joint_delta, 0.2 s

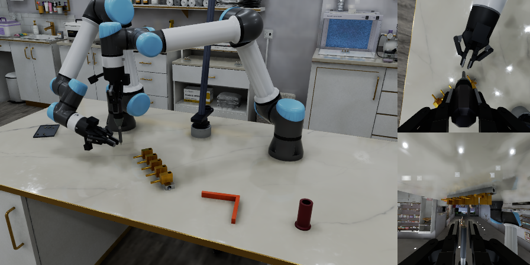R joints -27 8 138 93 32 31, 421 -223 103, 0 95 -32, -100 0 -2, 17. L joints 48 28 68 96 90 -24, 421 -181 259, 0 0 -100, -95 -30 0, 34. Camera 1453 545 674, -86 -33 -39, -36 93 1

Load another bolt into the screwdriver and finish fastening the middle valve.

R474489489476527439500 L500499494493500500466
